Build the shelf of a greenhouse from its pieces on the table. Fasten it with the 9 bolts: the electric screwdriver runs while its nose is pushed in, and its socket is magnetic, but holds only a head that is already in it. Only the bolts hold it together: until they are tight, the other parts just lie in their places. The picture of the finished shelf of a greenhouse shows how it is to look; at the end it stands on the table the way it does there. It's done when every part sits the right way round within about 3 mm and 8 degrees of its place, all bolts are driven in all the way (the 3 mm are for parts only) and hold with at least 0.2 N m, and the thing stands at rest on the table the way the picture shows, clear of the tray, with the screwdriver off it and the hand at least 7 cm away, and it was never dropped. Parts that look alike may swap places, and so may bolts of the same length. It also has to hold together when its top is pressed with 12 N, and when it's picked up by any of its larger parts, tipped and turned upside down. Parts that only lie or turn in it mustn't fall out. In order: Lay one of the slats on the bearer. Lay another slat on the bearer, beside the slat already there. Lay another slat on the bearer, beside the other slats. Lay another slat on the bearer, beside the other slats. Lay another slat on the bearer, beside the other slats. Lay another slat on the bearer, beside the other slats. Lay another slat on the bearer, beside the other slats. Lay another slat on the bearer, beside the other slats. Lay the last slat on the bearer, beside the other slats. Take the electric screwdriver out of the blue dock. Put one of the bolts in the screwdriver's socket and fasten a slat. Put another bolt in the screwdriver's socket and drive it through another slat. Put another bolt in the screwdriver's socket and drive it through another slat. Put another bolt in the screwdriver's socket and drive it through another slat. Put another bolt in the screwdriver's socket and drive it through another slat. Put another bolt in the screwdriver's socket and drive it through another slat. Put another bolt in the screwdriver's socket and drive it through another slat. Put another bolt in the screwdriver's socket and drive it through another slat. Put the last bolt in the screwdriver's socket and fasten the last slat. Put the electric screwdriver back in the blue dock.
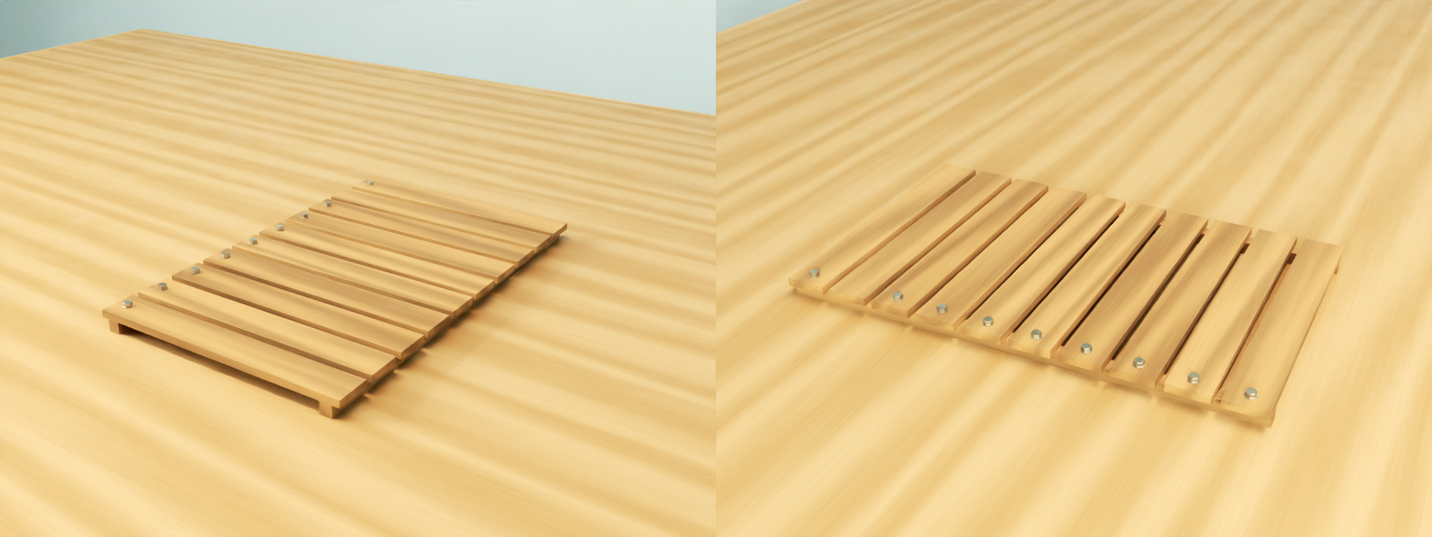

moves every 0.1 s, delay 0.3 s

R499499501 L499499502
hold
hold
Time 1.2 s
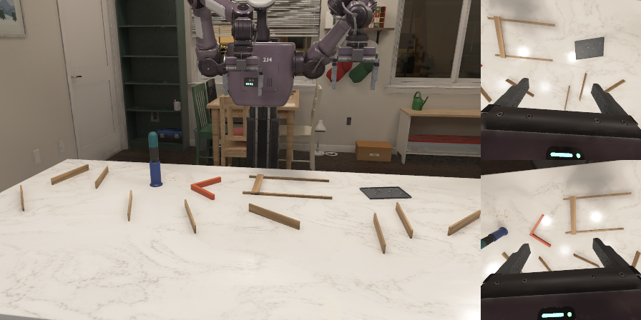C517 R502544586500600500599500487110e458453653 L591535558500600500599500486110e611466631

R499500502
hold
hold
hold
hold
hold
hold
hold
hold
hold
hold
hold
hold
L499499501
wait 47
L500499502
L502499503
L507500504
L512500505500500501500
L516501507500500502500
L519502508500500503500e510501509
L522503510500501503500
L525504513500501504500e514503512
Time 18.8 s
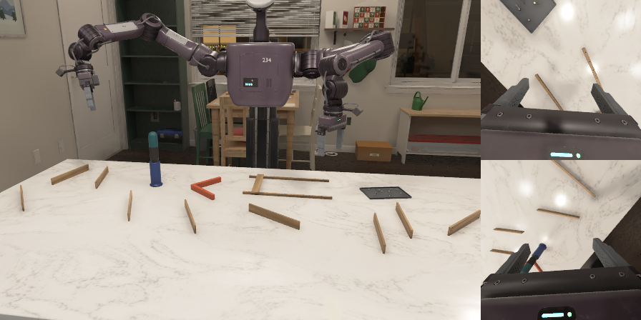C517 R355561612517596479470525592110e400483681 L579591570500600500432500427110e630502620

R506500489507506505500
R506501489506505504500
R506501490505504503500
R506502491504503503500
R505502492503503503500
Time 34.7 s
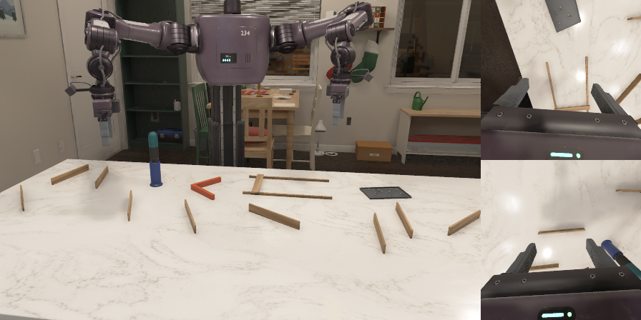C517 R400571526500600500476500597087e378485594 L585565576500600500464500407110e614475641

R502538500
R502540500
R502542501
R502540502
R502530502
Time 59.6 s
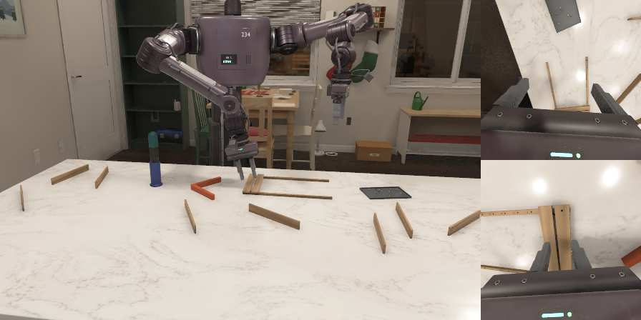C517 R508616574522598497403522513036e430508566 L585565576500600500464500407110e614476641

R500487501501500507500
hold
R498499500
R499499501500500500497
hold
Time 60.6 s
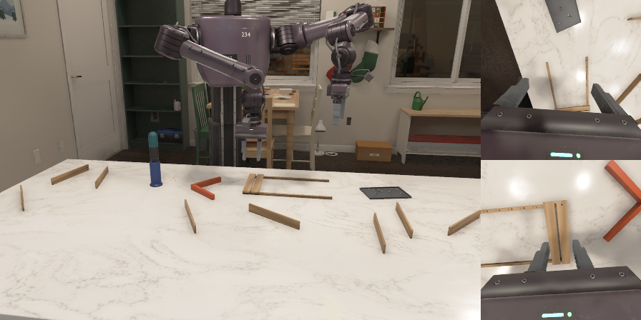C517 R510601575500600500401500514038e445499565 L585565576499600500464500407110e614476641

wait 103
R496500498500501500496
R490501495500503499500e492498499
R480502489500507499495
R468503482500511500497
R461503476500513500495
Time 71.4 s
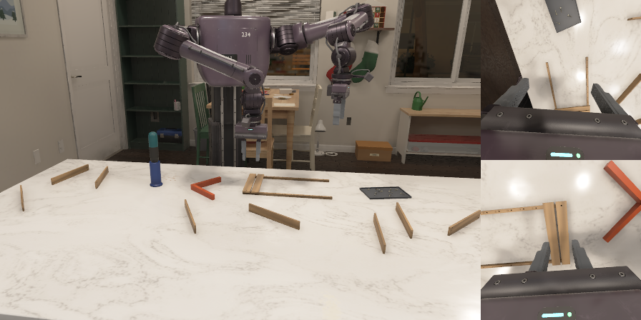C517 R509601574500600500401500515037e444499565 L585565576499600500464500407110e614476641

R458505475500514500500
R458505475500515500496
R458505475500515500500e468499507
R458505475500515500497
R457506475499515500500
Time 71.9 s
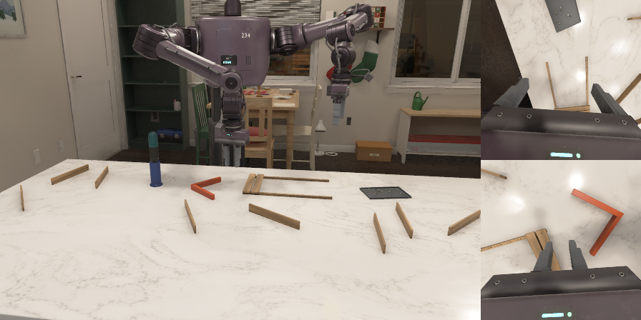C517 R491603562500600500407500537024e428499565 L585565576500600500464500407110e614477641

R457506475499516500500
R458504475500516500500
R457505475500515500500
R457506474500515500500e485500507
R458506474500515500503
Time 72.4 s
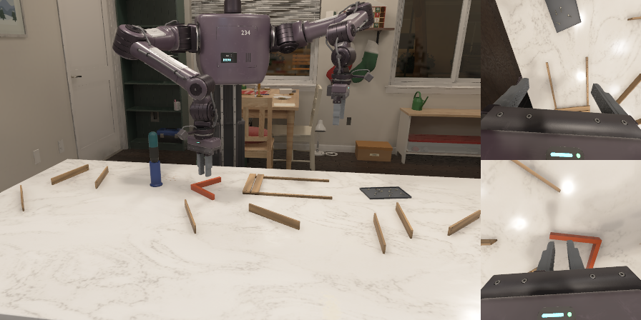C517 R468606547500600500422500563021e410499570 L585565576500600500464500407110e614475641

R458505473500515500500
R457505474500515500500
R457505474499515501495
R458506475499515501500
R460505476500515500500
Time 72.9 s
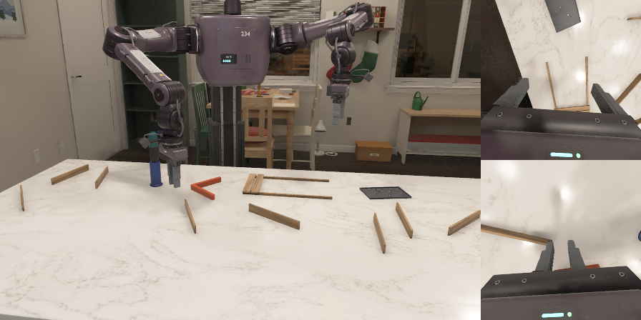C517 R445610532500600501443500582024e400500575 L585565576500600500464500407110e614476641

R466504480500512500500
R476502486499509500500
R486501493499505500500
R494500498
hold
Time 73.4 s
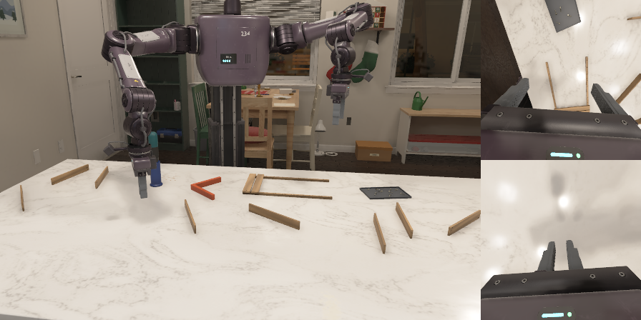C517 R424613518500600500466500594019e398503576 L585565575500600500464500407110e614476641

hold
hold
hold
hold
hold
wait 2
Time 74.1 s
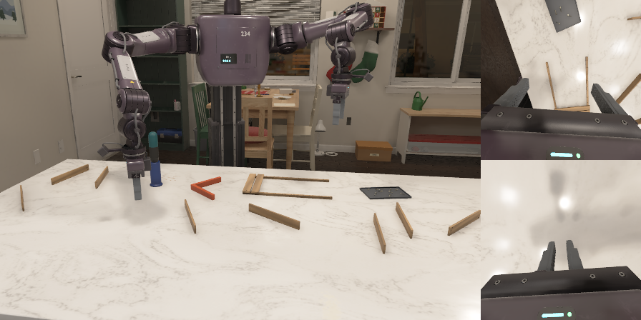C517 R422613517500600500469500595019e398504576 L585565576500600500464500407110e614476641

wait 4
B503504500
B510514500
B519527500
B526537500
B529543500
B529542500
R498498503 B525536500
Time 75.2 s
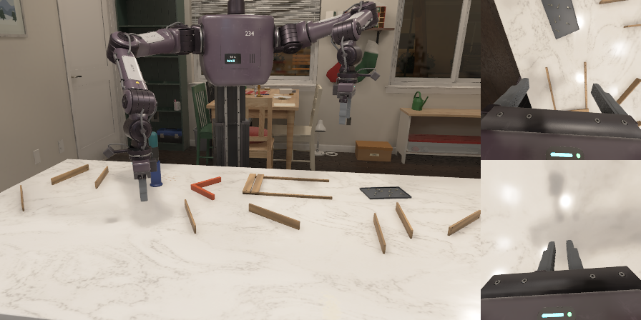C517 R430614514501600500469500595019e405504573 L593564572500600500464500407110e620476638

B517525500
B508511499
hold
hold
hold
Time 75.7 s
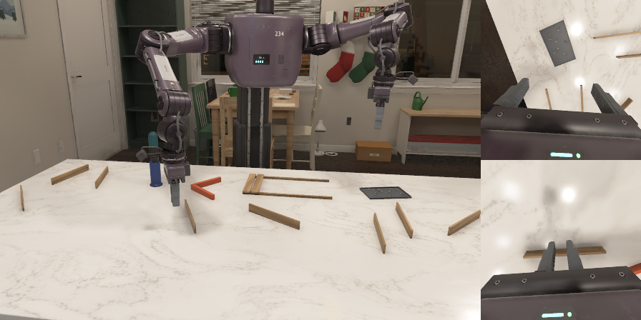C517 R453613505499600500469500595019e427503565 L617566564499600500464500407110e644476630

hold
hold
hold
hold
hold
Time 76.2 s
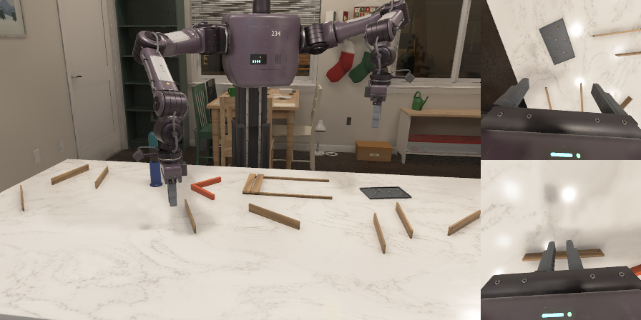C517 R451613506500600500469500595019e428504565 L614565564500600500464500407110e643476629

hold
hold
hold
hold
hold
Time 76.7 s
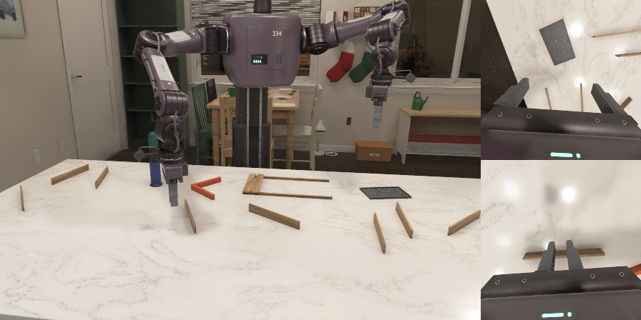C517 R452613506500600500469500595019e428503565 L615565564500600500464500407110e644476629

hold
hold
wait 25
R501499502500505500500
R502500504500513500500
R504502506500523500500
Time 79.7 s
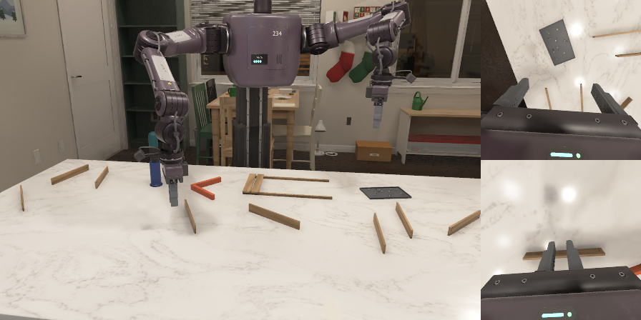C517 R452613505500600500469500595019e428504565 L615565564500600500464500407110e644476629

R507502508500534500500
R508503511500540500500
R508503511500541500500
R509502511500541500500
R509502511500541500500e500506501
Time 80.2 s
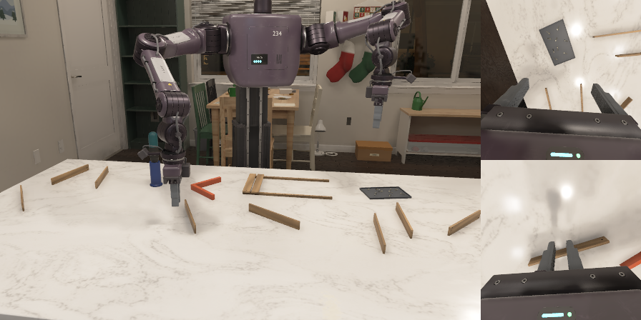C517 R454614507500600500503500600019e427506566 L615565564500600500464500407110e644476629

R509503511500541500500
R508503511500542500500
R507502510500537500500
R506501508500528500500
R504505505500518500500
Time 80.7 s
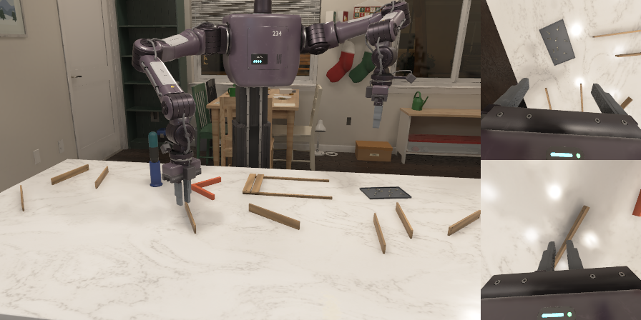C517 R458616513500600500573500569019e424510568 L615565564500600500464500407110e644476629

R501512503
R501515502
R502512502
R503507502
R506503502
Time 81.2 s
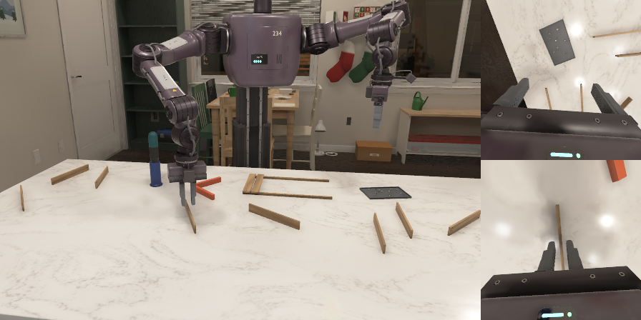C517 R461619516500600500595500530019e424514570 L615565564500600500464500407110e644476629

R507501503
R506500502
R503501502500500500504
R501502502
R500503501500500500512
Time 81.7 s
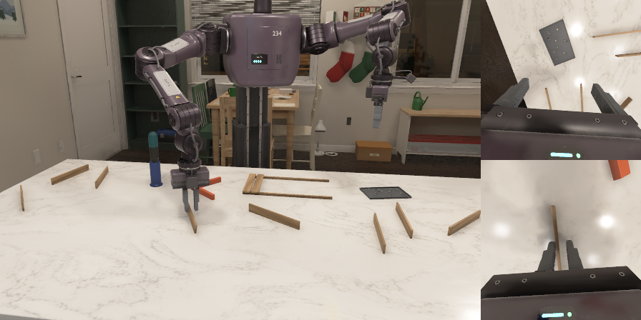C517 R463623517500600500595500530019e426516569 L615565564500600500464500407110e644476629

R500503501
R501504501500500500505
R501505501
R501504502e505500497
R500504502
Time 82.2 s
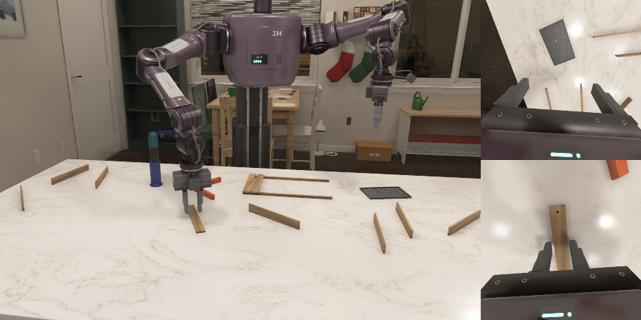C517 R464625517500600500595500530031e427517569 L615565564500600500464500407110e644476629

R501502501499500500495
R500501501
hold
hold
hold
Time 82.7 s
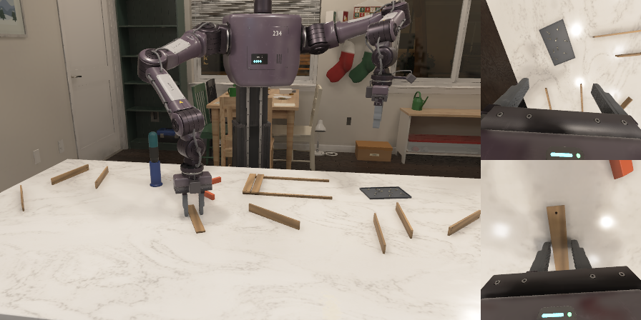C517 R464627517500600500595500530036e428517568 L615565564500600500464500407110e644476629

R499501501500500500495
hold
R499501501500500500495
hold
hold
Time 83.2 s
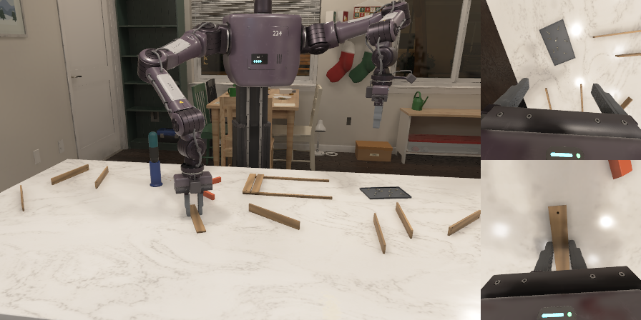C517 R465628517500600500595500530026e428517568 L615565564500600500464500407110e644476629

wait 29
R499499501
R499494501
R501487502500499500500
R504479505500495500500
R510475509501488499500
R518476517501477498500
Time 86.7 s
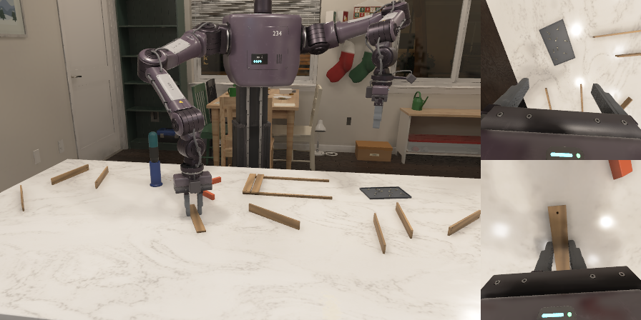C517 R464627517500600500595500530026e427517568 L615565564500600500464500407110e644476629

R527481524502467497500
R532488529503461497500e505492494
R534493531503458498500
R535496532503456498500
R535498532504456498500
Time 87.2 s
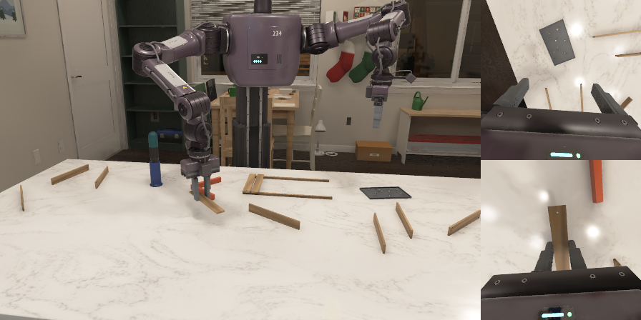C517 R472616524502600502580497560026e423512569 L615565564500600500464500407110e644476629

R535499533504456499500
R534498533504456499500e530498483
R534498532504456500500
R534498532504456501500
R533500532504455502500
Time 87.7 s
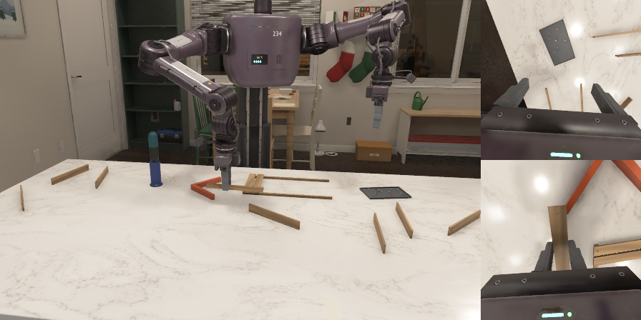C517 R489614540501600510518490598026e432511564 L615565564500600500464500407110e644476629

R533500531504456502500e551499486
R533500531503456503500e558490488
R531501530502457503500e560490493
R527503526501462503500
R522506521501470502500
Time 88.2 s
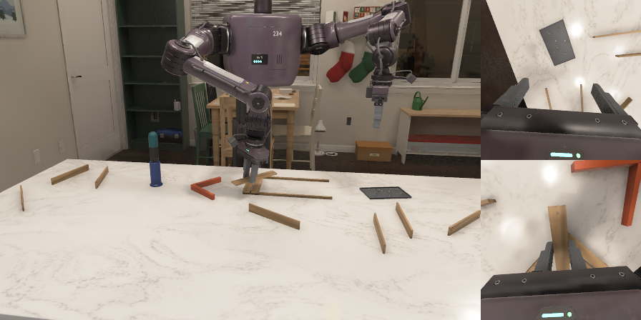C517 R509613560487598513432481571026e454510556 L615565564500600500464500407110e644476629

R513508513501481501500
R505508507500491500500
R501507503500497500500
R499504501
hold
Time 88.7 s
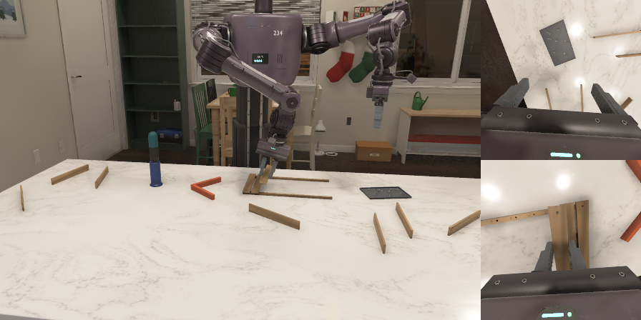C517 R523616572476597504404476517026e479509556 L615565564499600500464500407110e644475629

hold
hold
hold
hold
hold
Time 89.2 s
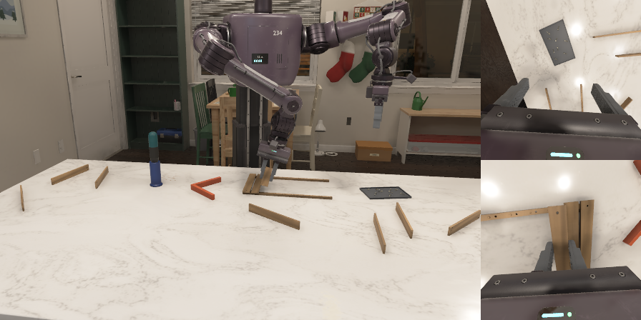C517 R523618573476597504404476514026e481510556 L615565564499600500464500407110e644476629

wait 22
R499502500
R499507500
R500511500
R500510501500499499500
R499507501
R499505501
R499503501
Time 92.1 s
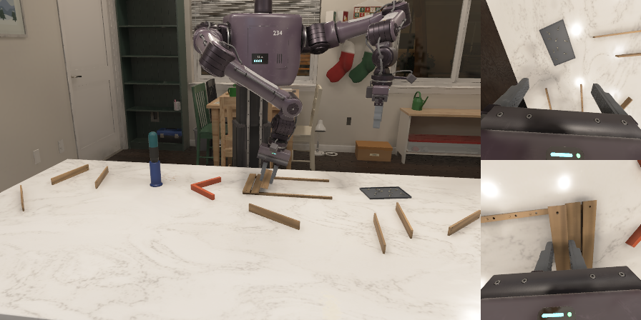C517 R523621572476597504404475514026e481512557 L615565564500600500464500407110e644476629

R499502501
hold
R499501500
R499501500
R499501501
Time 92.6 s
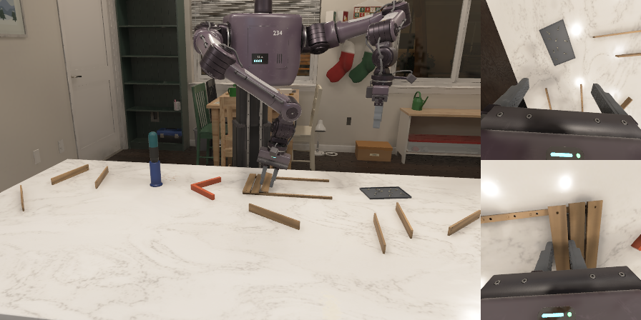C517 R523624572476597503404476513026e482513557 L615565564500600500464500407110e644476629

R499501501
hold
hold
hold
hold
hold
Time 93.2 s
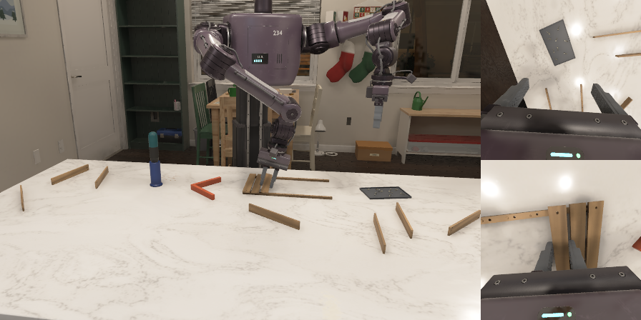C517 R523625572476597503404476513026e482514557 L615565564499600500464500407110e644475629

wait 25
R499500501
R499499501500500500515
R499499501500500500504
hold
hold
hold
hold
hold
R499496501
R499489501500500500506
R498479501500500498500
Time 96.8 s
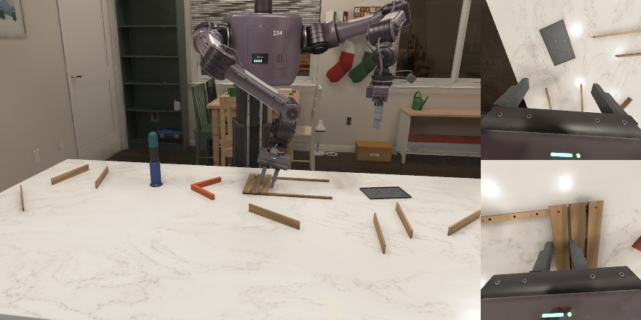C517 R523624572476597503404476513030e482514557 L615565564499600500464500407110e644476629

R497469502499500496508e485479493
R496463503498500490500
R496461504498500486500
R496467503498501486500
R497477503498500489500
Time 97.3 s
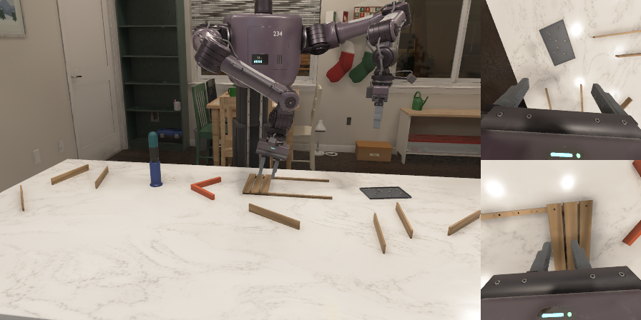C517 R523614573481598502403481513038e478508555 L615565564499600500464500407110e644476629

R498488502499500494500
hold
hold
hold
hold
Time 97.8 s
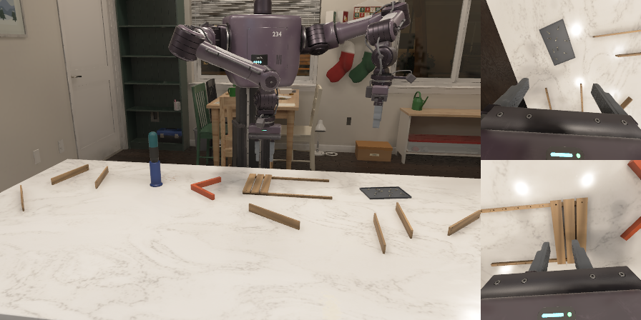C517 R521601574500600500401501514038e459499554 L615565564500600500464500407110e644476629

hold
hold
hold
hold
hold
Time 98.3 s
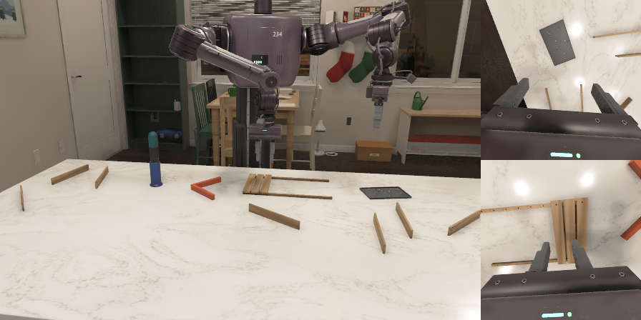C517 R522601574500600500401500514038e459499554 L615565564499600500464500407110e644476629

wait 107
R499500500500500500495
R497501494500501500500
R495503486500503500500
R492505473500507500500
R489506463500509500500e489498502
R488508456500510500495
R487509452500511500500
